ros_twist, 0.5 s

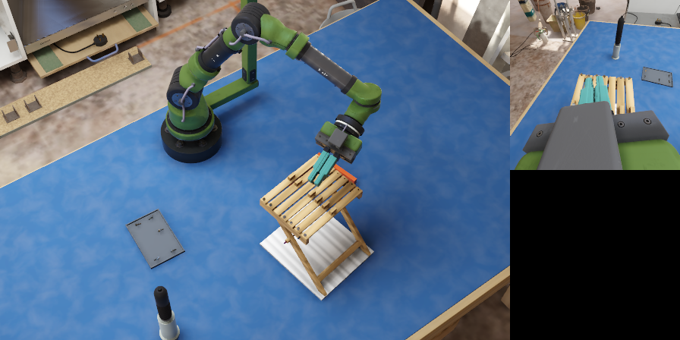R 454 65 288, 30 -87 -40, -92 -37 11, 6. Camera 1139 -574 1605, -48 33 -81, 57 82 0

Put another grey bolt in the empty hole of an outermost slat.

twist: {linear: {x: 0.054, y: 0.189, z: -0.069}, angular: {x: -0.54, y: -0.56, z: 0.38}}
gripper: {position: 0.000}
